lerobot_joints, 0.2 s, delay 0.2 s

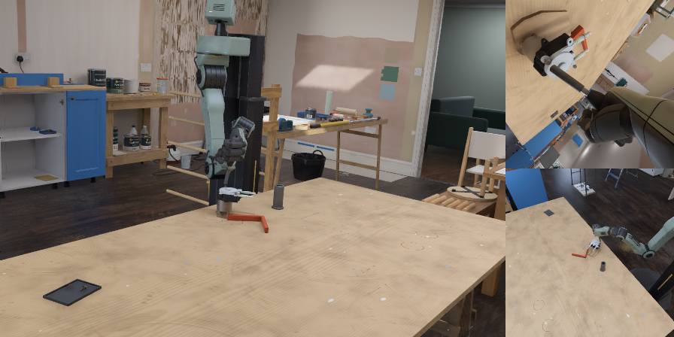R joints -63 14 123 -38 -67 -75, 497 428 231, 99 -15 -5, 13 95 -27, 0, tips 44 75 124, 27 47 79, 7 46 79, -13 43 72. Torso joints 505. Base. Camera 1903 1707 615, -77 -60 -22, -63 77 7
{"j1.pos": -63.3, "j2.pos": 13.6, "j3.pos": 123.5, "j4.pos": -38.3, "j5.pos": -67.3, "j6.pos": -75.3, "grip.pos": 0, "thumb_x.pos": 43.9, "thumb_y.pos": 74.9, "thumb_z.pos": 123.5, "index_x.pos": 27.1, "index_y.pos": 47.3, "index_z.pos": 79.5, "middle_x.pos": 7.0, "middle_y.pos": 46.4, "middle_z.pos": 78.9, "ring_x.pos": -12.8, "ring_y.pos": 43.1, "ring_z.pos": 71.8, "t1.pos": 504.8, "forward.pos": 0.0, "left.pos": 0.0, "turn_left.pos": 0.0}

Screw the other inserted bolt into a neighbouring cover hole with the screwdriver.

{"j1.pos": -63.6, "j2.pos": 13.2, "j3.pos": 122.6, "j4.pos": -38.7, "j5.pos": -66.7, "j6.pos": -73.9, "grip.pos": 0, "thumb_x.pos": 42.9, "thumb_y.pos": 77.8, "thumb_z.pos": 121.7, "index_x.pos": 27.0, "index_y.pos": 56.3, "index_z.pos": 69.5, "middle_x.pos": 6.8, "middle_y.pos": 55.4, "middle_z.pos": 72.8, "ring_x.pos": -13.2, "ring_y.pos": 51.3, "ring_z.pos": 64.2, "t1.pos": 504.9, "forward.pos": 0.0, "left.pos": 0.0, "turn_left.pos": 0.0}
